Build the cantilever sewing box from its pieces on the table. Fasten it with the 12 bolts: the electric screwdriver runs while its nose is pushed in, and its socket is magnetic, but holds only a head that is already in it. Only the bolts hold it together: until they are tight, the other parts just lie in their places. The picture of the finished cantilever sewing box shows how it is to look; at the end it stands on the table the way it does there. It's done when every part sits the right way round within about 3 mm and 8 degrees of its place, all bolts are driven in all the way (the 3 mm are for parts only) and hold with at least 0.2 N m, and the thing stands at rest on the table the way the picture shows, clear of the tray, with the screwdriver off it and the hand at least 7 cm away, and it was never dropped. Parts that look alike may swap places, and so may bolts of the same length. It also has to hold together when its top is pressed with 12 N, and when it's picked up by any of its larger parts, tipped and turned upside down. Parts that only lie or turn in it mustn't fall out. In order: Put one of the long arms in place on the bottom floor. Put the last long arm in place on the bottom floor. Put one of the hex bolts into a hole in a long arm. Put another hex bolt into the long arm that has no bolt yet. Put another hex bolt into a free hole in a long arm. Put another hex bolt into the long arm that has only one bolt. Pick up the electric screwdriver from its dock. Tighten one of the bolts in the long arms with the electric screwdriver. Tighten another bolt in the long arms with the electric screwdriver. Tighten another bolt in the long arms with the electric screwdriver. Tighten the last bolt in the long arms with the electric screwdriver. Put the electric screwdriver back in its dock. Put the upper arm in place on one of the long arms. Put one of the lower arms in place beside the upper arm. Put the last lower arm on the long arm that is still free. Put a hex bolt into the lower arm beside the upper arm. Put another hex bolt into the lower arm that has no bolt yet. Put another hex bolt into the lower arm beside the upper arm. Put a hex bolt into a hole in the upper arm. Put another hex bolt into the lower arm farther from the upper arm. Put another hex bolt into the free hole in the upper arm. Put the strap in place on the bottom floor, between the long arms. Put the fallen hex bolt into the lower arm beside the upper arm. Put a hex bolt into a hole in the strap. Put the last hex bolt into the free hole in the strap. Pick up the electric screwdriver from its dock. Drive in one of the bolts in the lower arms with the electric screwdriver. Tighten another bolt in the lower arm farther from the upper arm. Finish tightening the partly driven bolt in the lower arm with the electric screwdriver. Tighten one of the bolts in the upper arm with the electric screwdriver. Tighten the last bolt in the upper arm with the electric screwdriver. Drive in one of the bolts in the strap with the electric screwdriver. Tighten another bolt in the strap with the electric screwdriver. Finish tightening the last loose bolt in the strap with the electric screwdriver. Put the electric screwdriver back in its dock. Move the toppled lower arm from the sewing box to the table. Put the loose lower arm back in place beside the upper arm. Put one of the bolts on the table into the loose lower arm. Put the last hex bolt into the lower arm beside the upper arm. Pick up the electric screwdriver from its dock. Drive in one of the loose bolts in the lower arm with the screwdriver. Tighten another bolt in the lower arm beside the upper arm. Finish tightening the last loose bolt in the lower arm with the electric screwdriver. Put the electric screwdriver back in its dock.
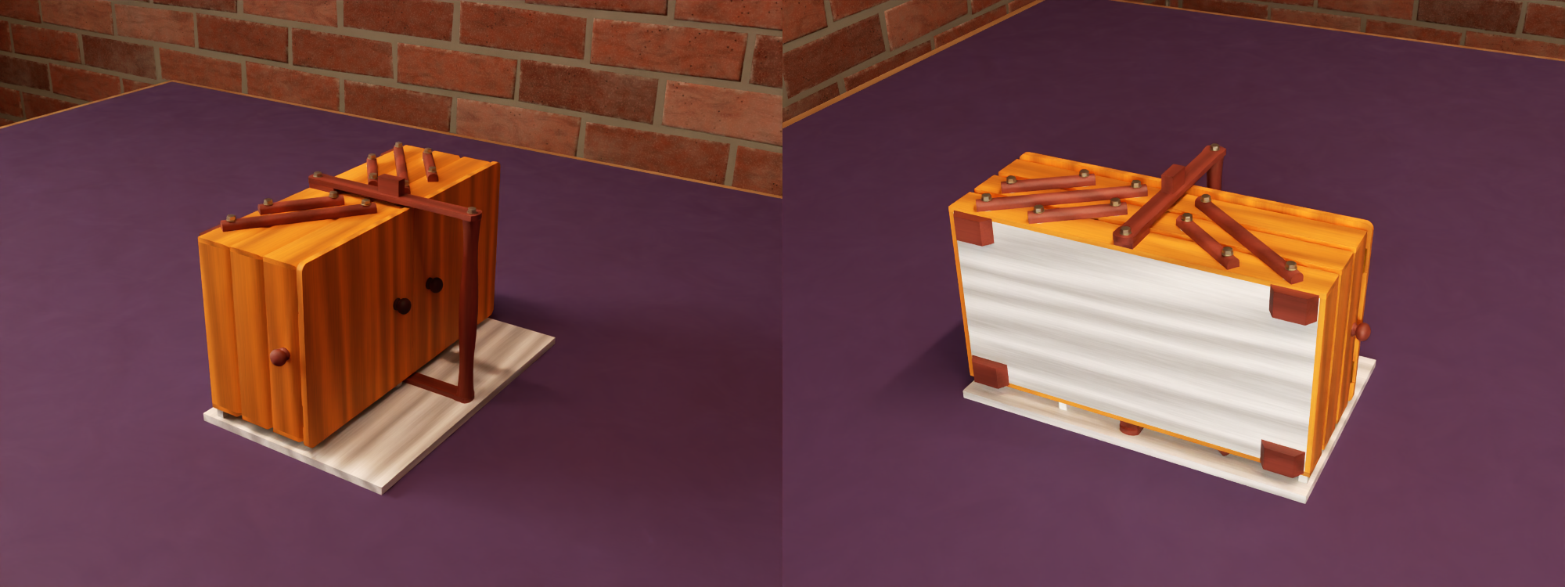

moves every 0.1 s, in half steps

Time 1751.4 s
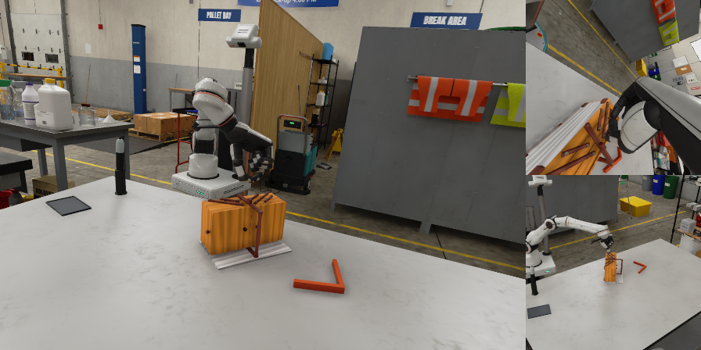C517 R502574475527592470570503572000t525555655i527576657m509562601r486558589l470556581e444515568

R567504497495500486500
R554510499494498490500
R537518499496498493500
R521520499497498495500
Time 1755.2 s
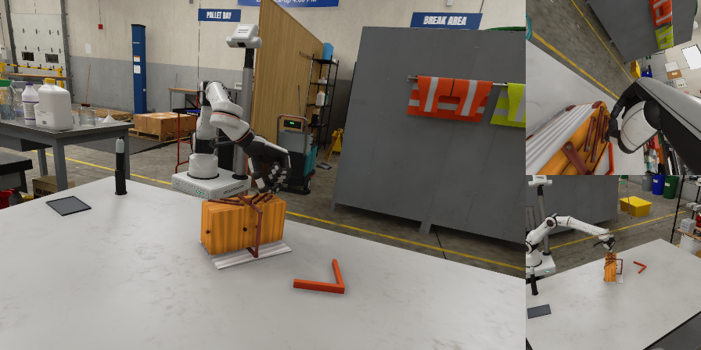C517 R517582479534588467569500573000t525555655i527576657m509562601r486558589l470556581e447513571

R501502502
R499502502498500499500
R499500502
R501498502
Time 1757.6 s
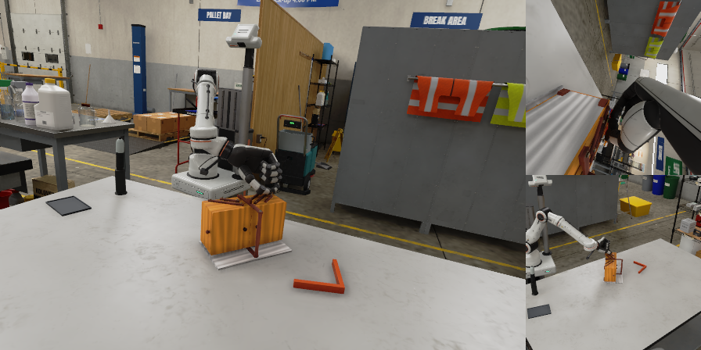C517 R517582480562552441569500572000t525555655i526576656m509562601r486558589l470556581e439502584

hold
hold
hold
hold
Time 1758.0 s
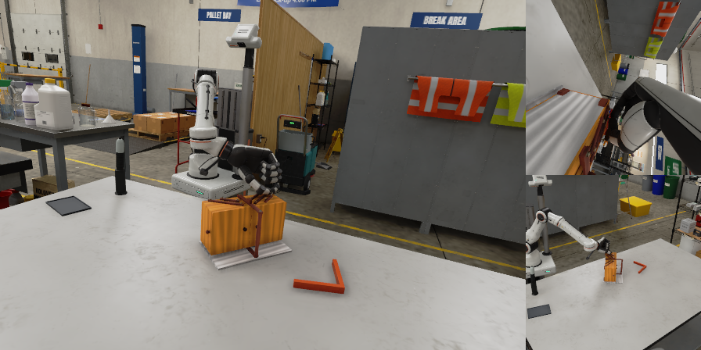C517 R517582480562552441569500573000t525555655i526576656m509562601r486558589l470556581e439502584

R499500504497500497500
R497502505490500491500
R497502505488502489500
R497502503492500492500
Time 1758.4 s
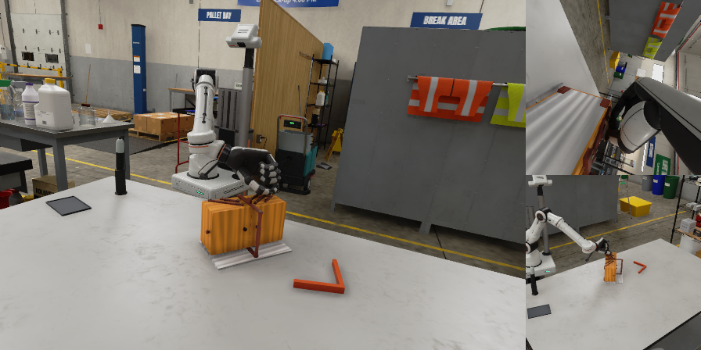C517 R516582480564546438569500572000t525555655i526576656m509562601r486558589l470556581e438502584

R499500502495500495500
hold
hold
hold
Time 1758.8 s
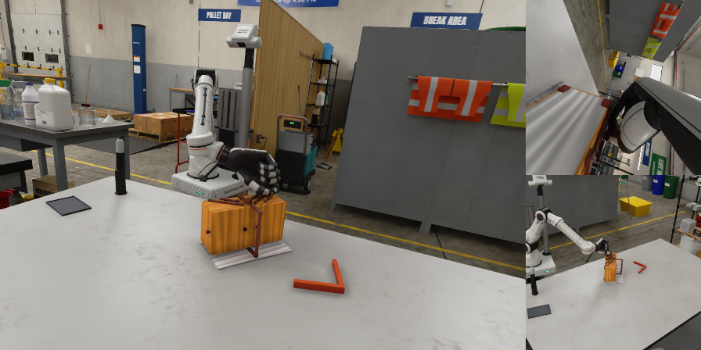C517 R516582480565543437569500572000t525555655i526576656m509562601r486558589l470556581e438502584

hold
hold
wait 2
Rt500499500i500501500
Rt500498500i500502500
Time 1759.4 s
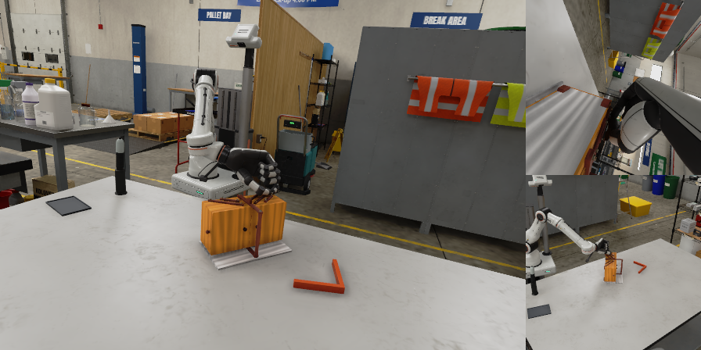C517 R517582480565543437569500572000t525555655i526576656m509562601r486558589l470556581e438502584

Rt500497500i500503500
Rt500499500i499504500m500500502r500500502l500500502
Rm500500503r500500503l500499503
R497496503m500500504r500499503
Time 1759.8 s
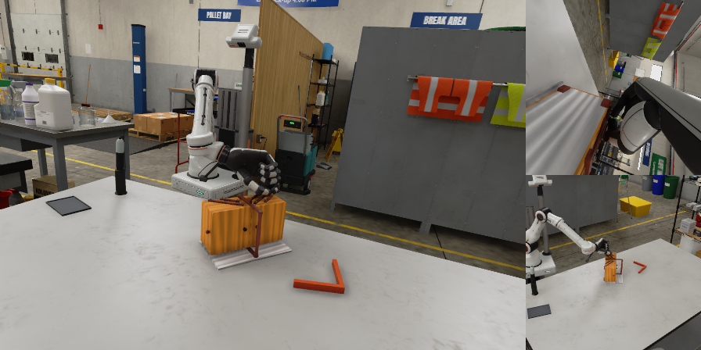C517 R516582480565543437569500572000t525553655i526580656m509562603r486558592l470556583e438502584

R494496507r500499502l500500502
R494494509r500500502
R494494507r500500501
R495492505
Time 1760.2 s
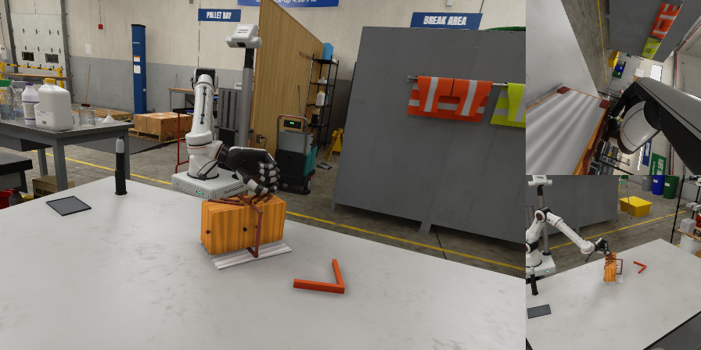C517 R515582481565543437569500572000t525553655i526581656m509562605r486557594l470556584e438501585

R495492505501500502500
R499490502510500511500
R504488499520500520500
R505488497523500524500
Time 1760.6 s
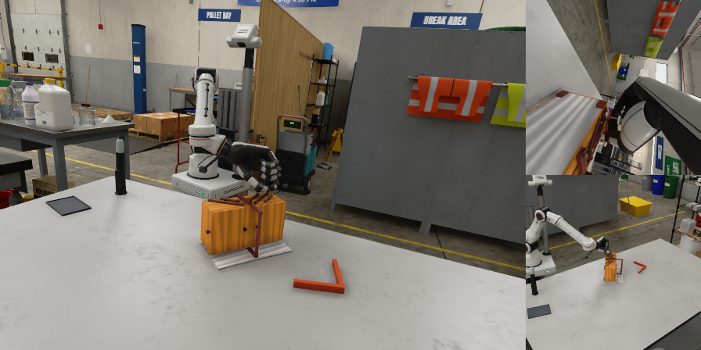C517 R515580481560555442569500572000t525553655i526581656m509562605r486557594l470556584e438501586

R503488497523500524500
R505486495523500522500
R505486495523500522500
R505490495521500524500
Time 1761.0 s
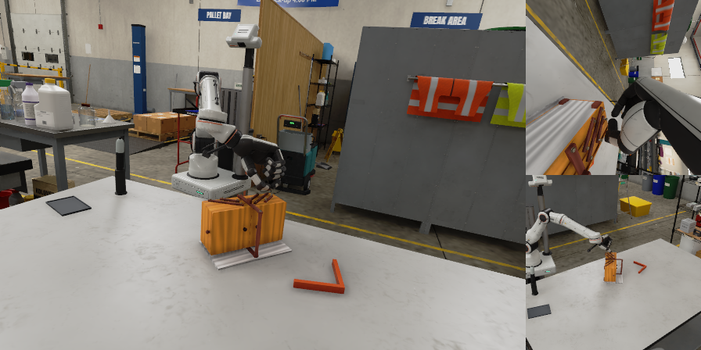C517 R516579480549574454569500573000t525553655i526581656m509562605r486557594l470556584e441504581

R505490497521500524500
R507488498523500522500
R505490495523502522500
R505492495521500522500
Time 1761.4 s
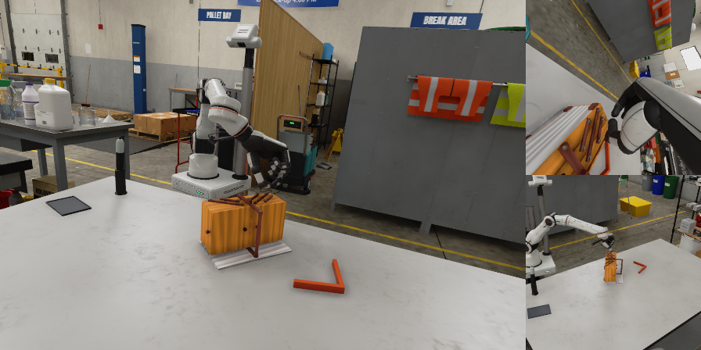C517 R516578480534589468569500573000t525553655i526581656m509562605r486557594l470556584e446511573

R505492495521500522500
R507492496523500524500
R507494498519500521500
R502498499511502513500
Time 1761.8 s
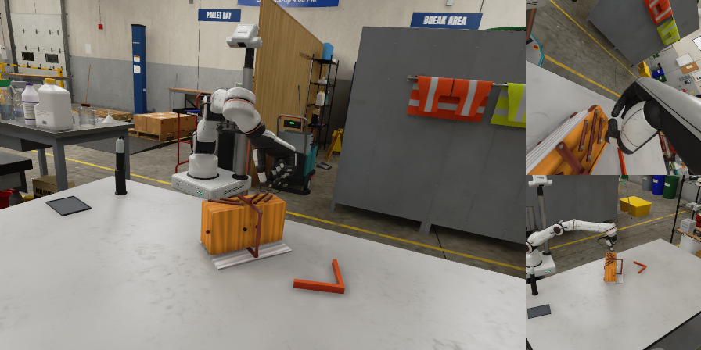C517 R517577479518597482569501573000t525553655i526581656m509562605r486557594l470556584e453527561

hold
hold
hold
hold
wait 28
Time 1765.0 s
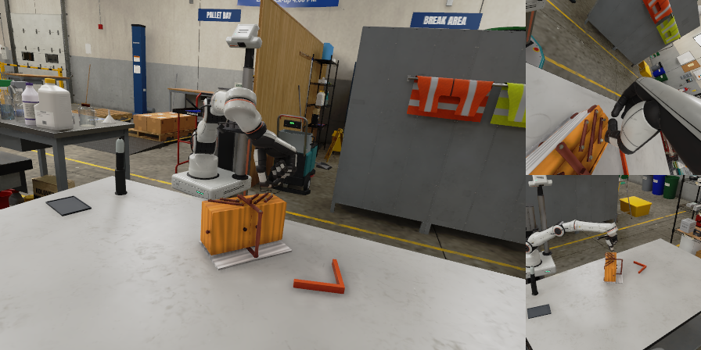C517 R517577479518597482569500572000t525553655i526581656m509562605r486557594l470556584e454529560

R498492506
R495482511
R489478520
R484478529
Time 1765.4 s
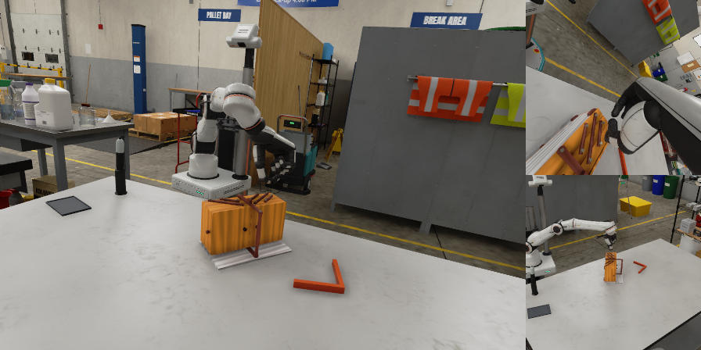C517 R515574482518597482569501572000t525553655i526581656m509562605r486557594l470556584e453526562

R480480536
R480480536
R484482531
R485486527
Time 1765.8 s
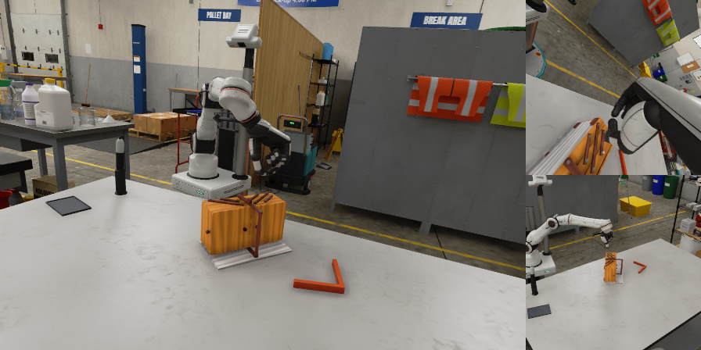C517 R512571488518597482569501572000t525553655i526581656m509562605r486557594l470556584e450515570

R491492518
R496496509
hold
hold
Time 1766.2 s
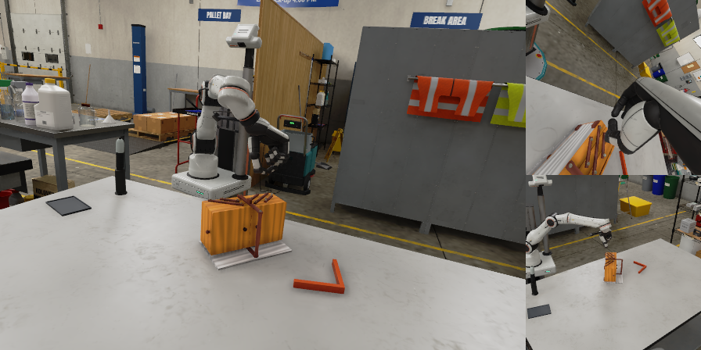C517 R511570490518597482569501572000t525553655i526581656m509562605r486557594l470556584e449513572

hold
hold
B498500500
B490502500
B476505500
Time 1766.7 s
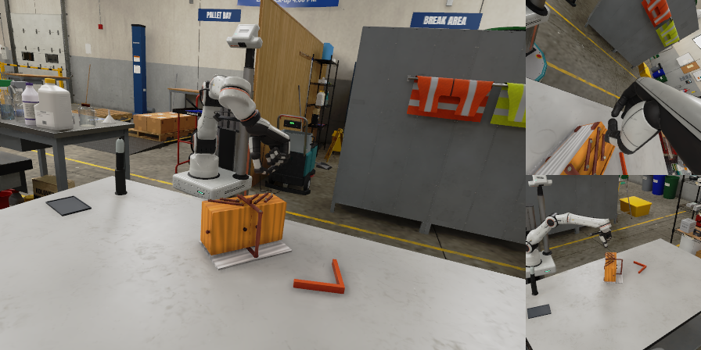C517 R513570492518597483569500572000t525553655i526581656m509562605r486557594l470556584e450513573

B462507500
B451509500
B445510500
B444510500
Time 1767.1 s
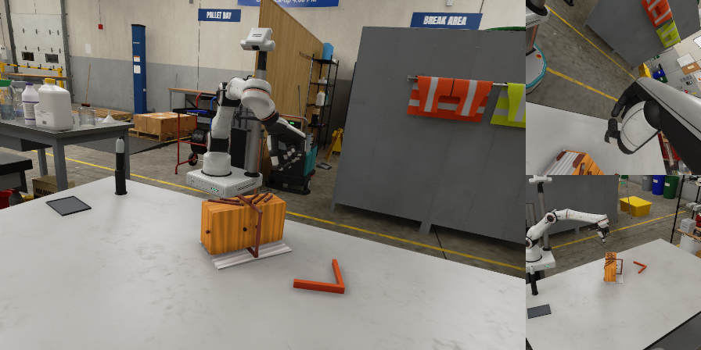C517 R529570508518597483569500572000t525553655i526581656m509562605r486557594l470556584e464513588

B449509500
B457508500
B468506500
B482503500
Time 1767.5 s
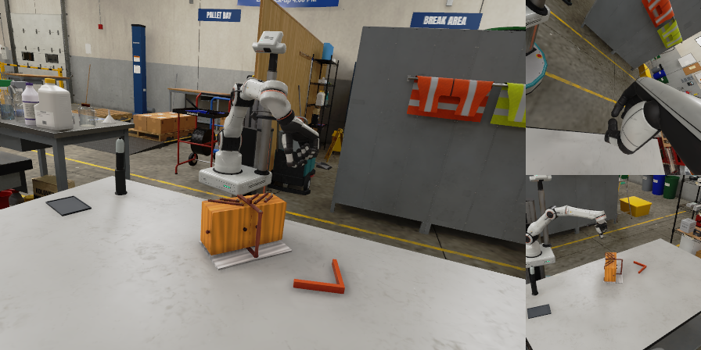C517 R541570521517597482569501572000t525553655i526581656m509562605r486557594l470556584e478513602

hold
hold
hold
hold
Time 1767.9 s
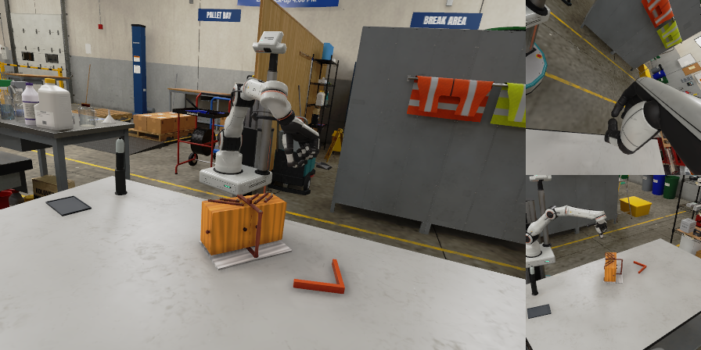C517 R541570521518597482569500572000t525553655i526581656m509562605r486557594l470556584e479513603

hold
hold
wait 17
R491496504
R476492504
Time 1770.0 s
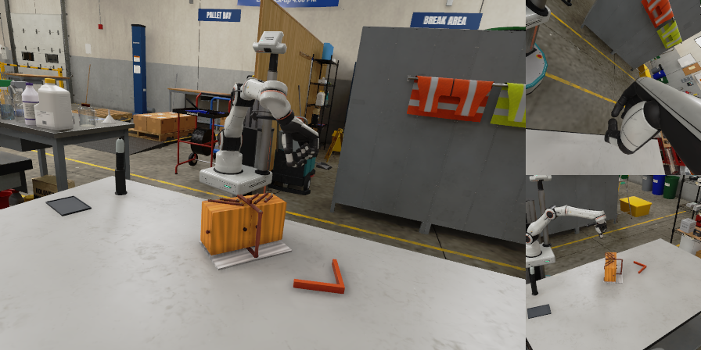C517 R539570521518597482569501572000t525553655i526581656m509562605r486557594l470556584e478513603

R460492504501502498500
R447498507499506498500
R435504510497506497500
R422506515497506497500
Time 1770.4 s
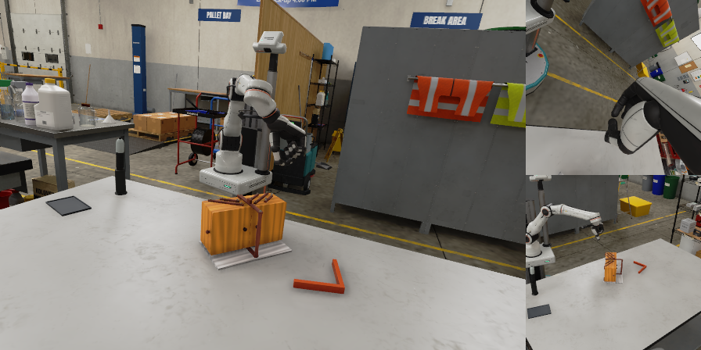C517 R529570522519596481571500570000t525553655i526581656m509562605r486557594l470556584e473508608

R412506521494510498500
R404504527490512497500
R403504531488512497500
R402506528488514497500
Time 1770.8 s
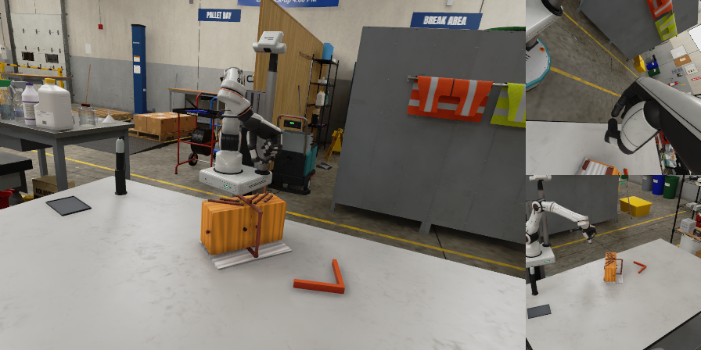C517 R506572527520594471578503562000t525553655i526581656m509562605r486557594l470556584e464498621

R402508528486516498500
R403506531484516500500
R405504533484516500500
R406504536484518500500
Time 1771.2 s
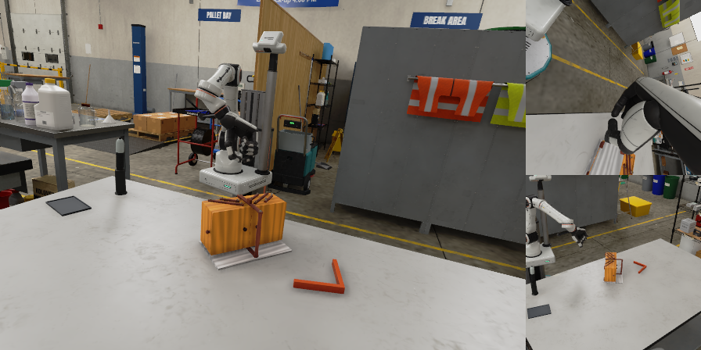C517 R485573533517589457586508551000t525553655i526581656m509562605r486557594l470556584e458492637

R406506536482518499500
R405508533481520501500
R403508531481522501500
R405508531481522501500
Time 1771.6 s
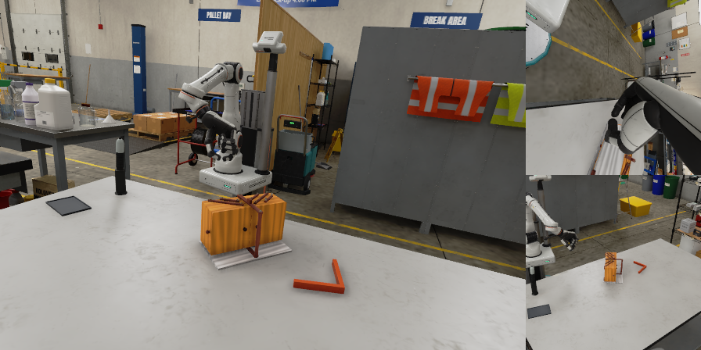C517 R464575539511581442593513535000t525553655i526581656m509562605r486557594l470556584e458489653

R405510533482520499500
R403510533482522499500
R406512529482524499500
R406514527484524500500
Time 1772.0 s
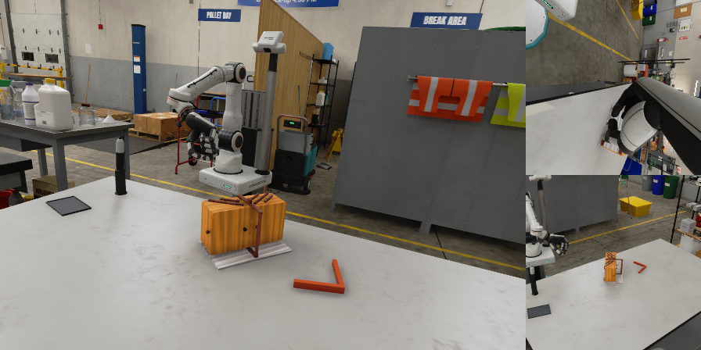C517 R442577545502571430597515517000t525553655i526581656m509562605r486557594l470556584e460488662

R404516527482524497500
R404514529483524495500
R406516529481524495500
R404518527480524497500
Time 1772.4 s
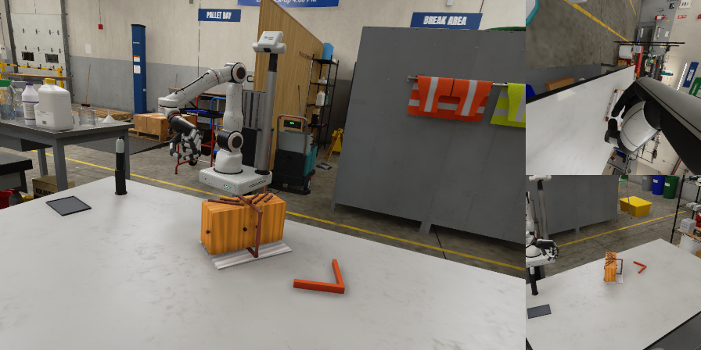C517 R421580551492560420599511498000t525553655i526581656m509562605r486557594l470556584e461488662

R406516527480524497500
R407514532479526494500
R413510531478524496500
R420510529480522497500
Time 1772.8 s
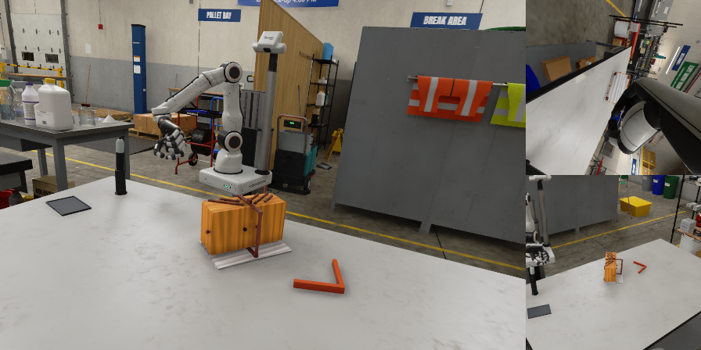C517 R400583557480547414598505480000t525553655i526581656m509562605r486557594l470556584e455489659

R430510523482520497500
R440508517484518498500
R452506510487514501500
R462504505492512500500
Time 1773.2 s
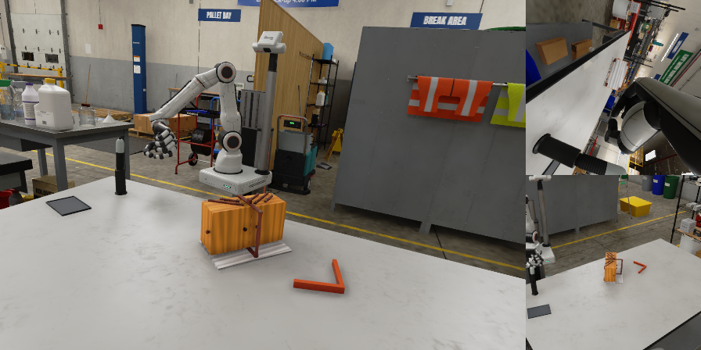C517 R387584560470537412595501468000t525553655i526581656m509562605r486557594l470556584e448489656

R475500500494508500500
hold
hold
hold
